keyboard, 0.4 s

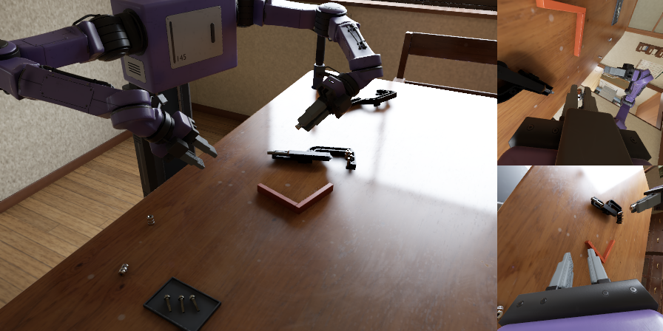R -104 481 811, 60 72 35, 73 -67 12, 30. L 138 466 949, -75 53 -41, -42 -85 -34, 13. Camera 600, -1 53 85, 100 1 0

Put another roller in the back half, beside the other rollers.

R> a61 f18 s51 k15 q7 j19 L> d44 f13 w5 i1 e12 l23 x13
